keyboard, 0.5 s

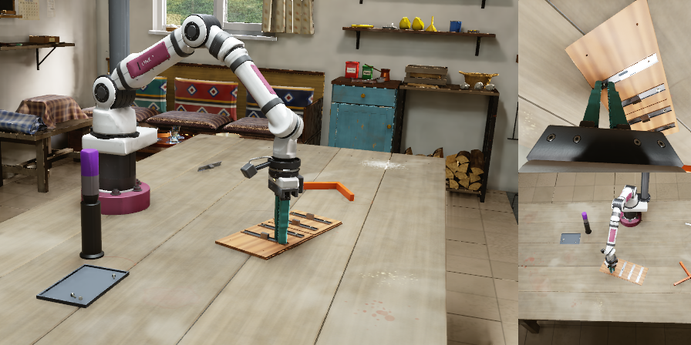R 66 458 1251, 1 100 0, -32 0 95, 12. Camera 1242, 1 25 97, 100 -4 0

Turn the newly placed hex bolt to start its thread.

> q3 x12
